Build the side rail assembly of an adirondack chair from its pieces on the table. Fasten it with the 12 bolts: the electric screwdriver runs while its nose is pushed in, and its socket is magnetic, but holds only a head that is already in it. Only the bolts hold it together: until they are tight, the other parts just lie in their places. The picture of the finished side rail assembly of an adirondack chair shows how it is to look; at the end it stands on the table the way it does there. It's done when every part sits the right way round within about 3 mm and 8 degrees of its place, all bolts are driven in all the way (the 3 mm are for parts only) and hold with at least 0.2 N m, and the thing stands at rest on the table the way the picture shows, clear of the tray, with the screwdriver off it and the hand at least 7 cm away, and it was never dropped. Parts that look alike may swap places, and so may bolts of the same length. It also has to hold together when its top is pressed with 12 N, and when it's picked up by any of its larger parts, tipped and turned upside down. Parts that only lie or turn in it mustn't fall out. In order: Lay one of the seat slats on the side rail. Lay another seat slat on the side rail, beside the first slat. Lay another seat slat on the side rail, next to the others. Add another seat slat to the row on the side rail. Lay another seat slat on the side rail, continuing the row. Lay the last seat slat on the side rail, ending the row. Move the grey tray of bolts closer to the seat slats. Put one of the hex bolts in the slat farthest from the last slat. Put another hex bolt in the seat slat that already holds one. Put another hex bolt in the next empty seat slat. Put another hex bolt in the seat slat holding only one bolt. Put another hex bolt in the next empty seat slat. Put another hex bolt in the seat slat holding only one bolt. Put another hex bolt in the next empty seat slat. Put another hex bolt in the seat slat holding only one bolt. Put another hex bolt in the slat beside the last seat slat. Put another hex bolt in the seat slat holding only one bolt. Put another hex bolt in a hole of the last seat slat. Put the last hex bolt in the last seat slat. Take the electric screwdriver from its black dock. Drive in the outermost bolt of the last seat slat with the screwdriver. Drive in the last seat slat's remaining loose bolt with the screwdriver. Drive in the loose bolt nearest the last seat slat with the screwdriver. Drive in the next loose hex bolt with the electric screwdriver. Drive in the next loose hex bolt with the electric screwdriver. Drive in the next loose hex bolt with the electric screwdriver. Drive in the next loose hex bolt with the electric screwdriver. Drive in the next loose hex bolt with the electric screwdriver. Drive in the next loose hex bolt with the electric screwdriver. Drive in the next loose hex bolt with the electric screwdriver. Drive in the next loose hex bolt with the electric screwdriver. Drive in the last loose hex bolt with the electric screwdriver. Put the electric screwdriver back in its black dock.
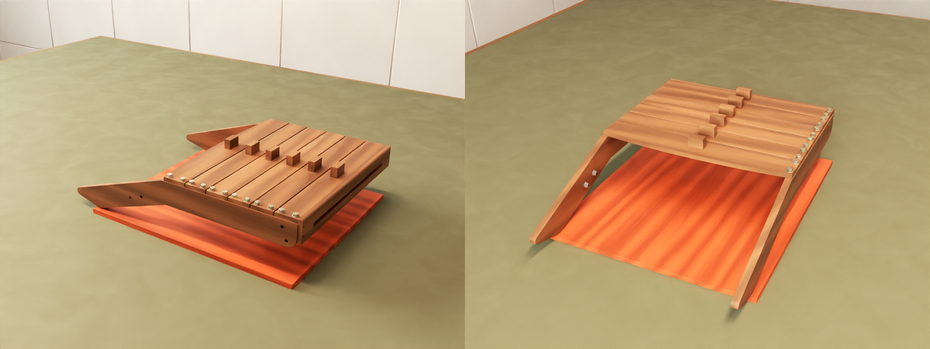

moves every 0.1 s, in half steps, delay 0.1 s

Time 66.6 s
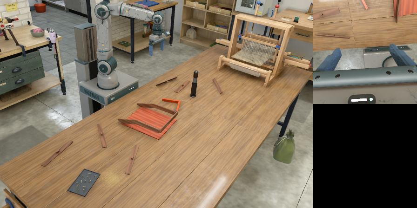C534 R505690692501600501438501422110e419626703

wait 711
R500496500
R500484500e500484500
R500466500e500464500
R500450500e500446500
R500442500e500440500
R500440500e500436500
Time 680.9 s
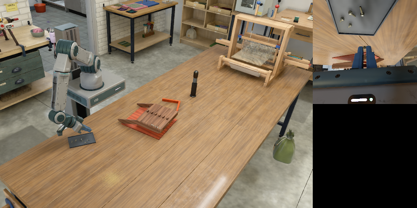C534 R412762570556571542439502579006e390645589

R565490513482468518500
R565496513482470516500
R563498510480470516500
R563502512479470514500
R563500510477470514500
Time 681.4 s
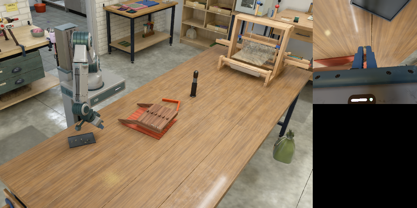C534 R429760573533585541420502560006e408637596

R563500508477470512500
R564496506477470512500
R564496506477470510500
R566492507475470508500
R565490509475470508500
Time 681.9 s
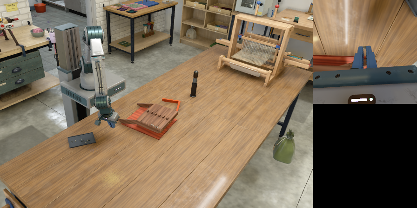C534 R445759575514595529407503536006e422632605

R565488509475470506500
R565486509475470506500
R566486507474470503500
R570484507474470501500
R570486507474470499500
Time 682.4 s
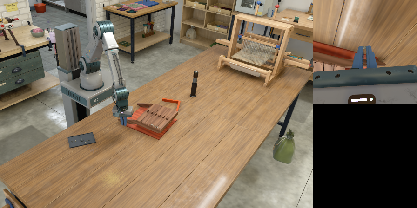C534 R464756577504600508400503507006e435628619

R570486505474470497500
R570484505474470497500
R570484505474470495500
R570484507474470495500
R566486507477472494500
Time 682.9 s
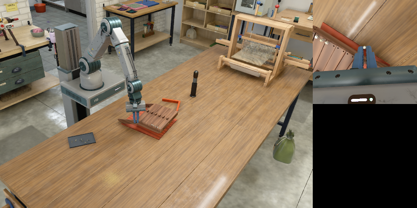C534 R480753579506599489402504483006e442626628

R562488506479474492500
R556492506481478492500
R546502505484482494500
R536512504488486495500
R518520500494492497500
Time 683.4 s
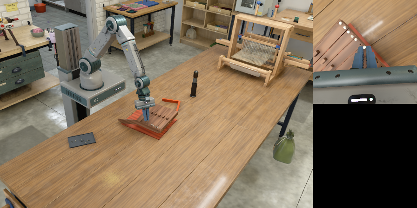C534 R494750581515595474408504462006e448627636

R506520499
R500514500
hold
hold
hold
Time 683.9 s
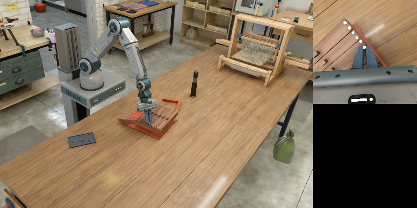C534 R497754581517594472409504459006e451629635

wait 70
R500502500
hold
R502504500
R500504500
R500506500
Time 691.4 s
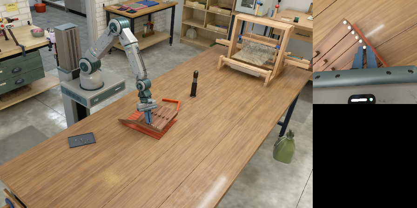C534 R497755581517594472409504458006e451629635

hold
hold
hold
hold
hold
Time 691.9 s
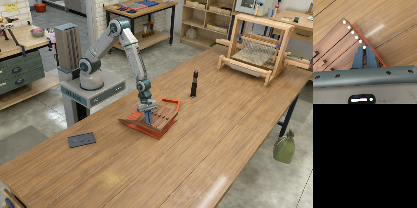C534 R497755581517594472409504459006e451630635

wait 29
R500502498
hold
R500502498
hold
hold
hold
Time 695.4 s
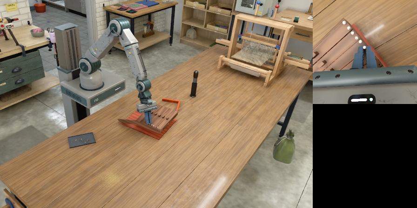C534 R497756580517594472409504458006e452630635

hold
hold
hold
hold
hold
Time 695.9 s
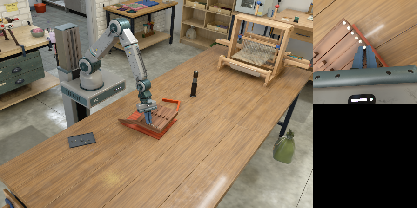C534 R497756580517594472409504458006e452630635

hold
hold
hold
hold
hold
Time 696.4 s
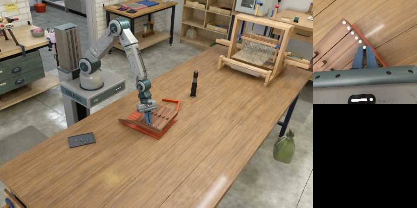C534 R497756580517594472409504459006e452630635

hold
hold
hold
hold
hold
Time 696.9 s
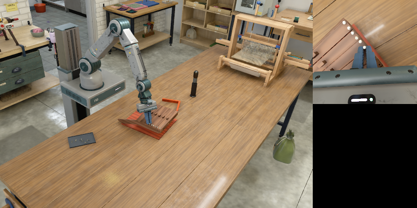C534 R497756580517594472409504459006e452630635

hold
hold
hold
hold
hold
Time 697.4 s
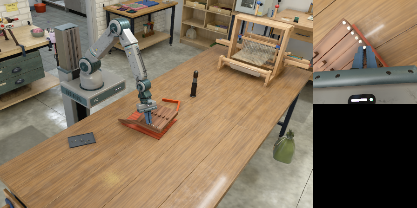C534 R497756580517594472409504459006e452630635

hold
hold
hold
hold
hold
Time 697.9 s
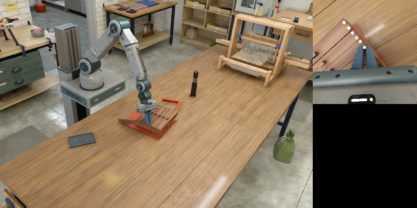C534 R497756580517594472409504459006e452630635

hold
hold
hold
hold
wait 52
R498500500500500500514
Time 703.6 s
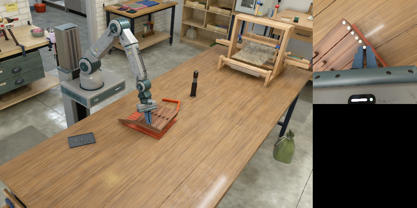C534 R497756580517594472409504459006e452630635

R498500500500500500505
hold
hold
hold
R500494502
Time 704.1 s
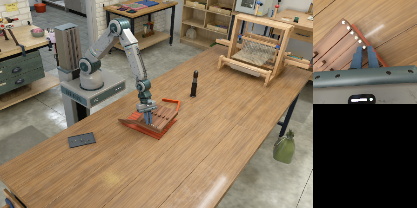C534 R497756580517594472409504458011e452630634

R498488504
R491482505504502502500
R484482502512508505500
R464488494517512508500
R443498486523516508500
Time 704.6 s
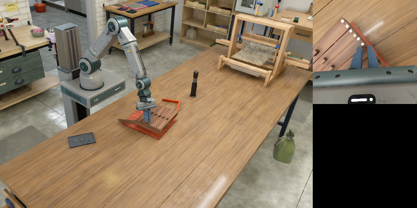C534 R495752581514596476408504462011e449628635

R424506480529520509500
R414510475531522509500
R408514473533522509500
R408514475533522509500
R408514473533522507500
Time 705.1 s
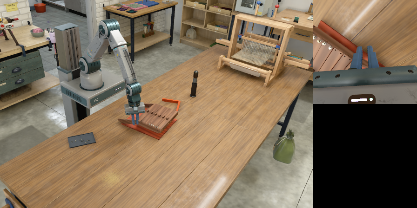C534 R472755575503600502402504481011e437629618

R408512473534522505500
R408512473534522503500
R408512473534522503500
R410512473534522501500
R412512473534522501503
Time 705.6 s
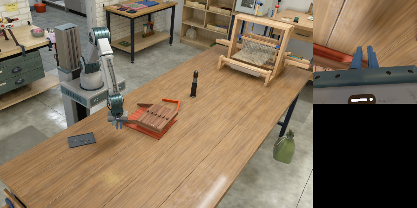C534 R452757568503596527400503500011e428634606

R412512471534522499500
R415512469534522497496
R415510469535522495500
R415508469533522495500
R415508469533522493500
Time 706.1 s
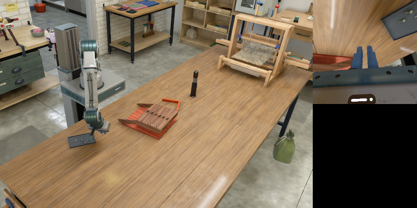C534 R430760561512584553402502520010e416646590

R415508467533522491500
R415508469533522491500
R416508472531522491500
R424506474529522489500
R430508477525520488500
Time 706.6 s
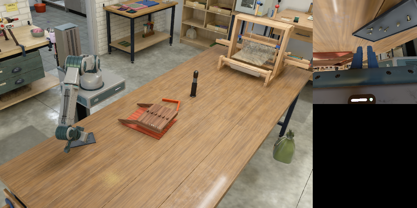C534 R408762553530565570408501538010e400664578

R441514482521516490500
R455520487519514492500
R476526498513508495500
R493530505
R503520508
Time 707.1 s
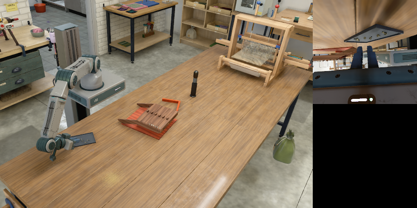C534 R397767549542550575413500549010e387681573

R504508504500500500500
hold
hold
R500500500
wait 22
R502500502
R507506511
R512510521500498498500
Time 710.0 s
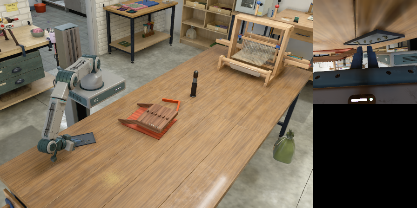C534 R397769550542550575413500549010e387683572

R515514528
R513514527500498500500
R512514523
R508510517
R505508511
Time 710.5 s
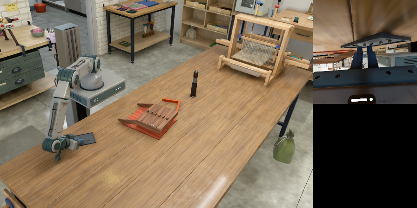C534 R401772556542550576412501548010e389680573

R502506504
R500506500
hold
R500502500
R500502500500500500490
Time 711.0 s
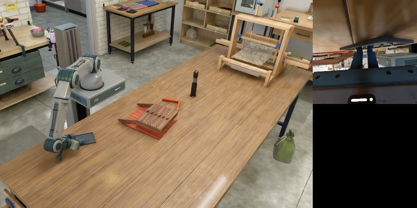C534 R401773557542550576412500548010e389680572

hold
hold
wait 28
R502494502496498502500
R508482503489492505500
R525468509483488508500e528432519
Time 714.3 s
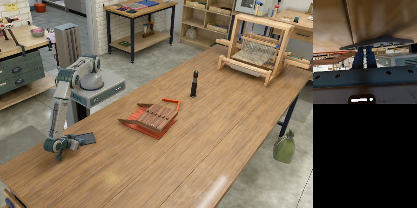C534 R401773557541550576412501547006e389680573

R547462515477484510500
R566460521473480511500
R582458524471478511500
R588464527469478511500
R588472527467478511500
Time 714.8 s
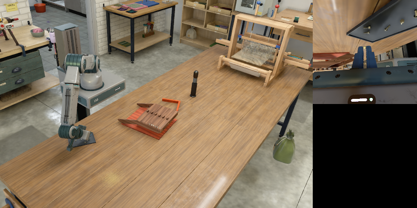C534 R414764561526568569406501534006e401659580

R584482525467476509500
R582490522467476507500
R578496520465478505500
R579500518465478505500
R579498518466478503500
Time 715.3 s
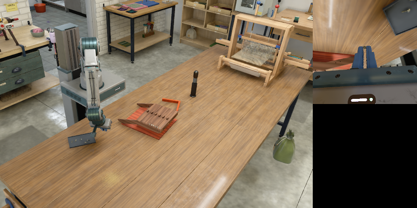C534 R435760568509587549401502514006e418642594

R581496518466478501500
R579490518466478499500
R580486520466478499500
R582482520466478497500
R582482520464478496500
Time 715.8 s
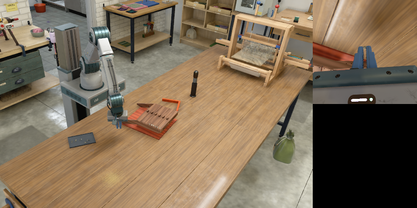C534 R457758573501598519400502493006e431631611

R583482518464478494500
R583482518467478493500
R583478516467478491500
R583478518467478491500
R579480518471480491500
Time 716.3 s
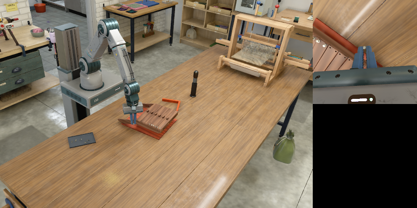C534 R478753578506599490404503473006e440626627

R571484515475482491500
R559490512479484490500
R547500511481486492500
R531512507486492495500
R516522504
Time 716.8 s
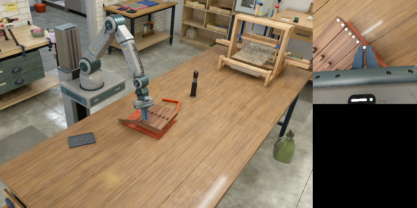C534 R493750581515595473409503460006e446626636

R502520500
hold
R498502500
hold
hold
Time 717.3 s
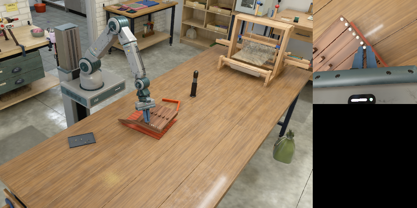C534 R494754582517594471409503458006e450628637

R500500500
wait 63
R500502500
R500504500
R500506500
R500506500
R500506500
hold
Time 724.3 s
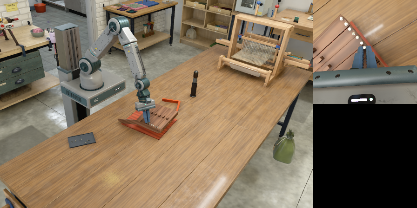C534 R494755582516594471409503458006e451629636

hold
hold
hold
hold
hold
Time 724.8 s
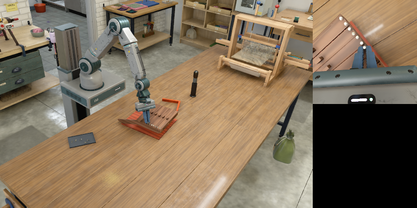C534 R494755582516594471409503458006e451629636

hold
hold
hold
hold
hold
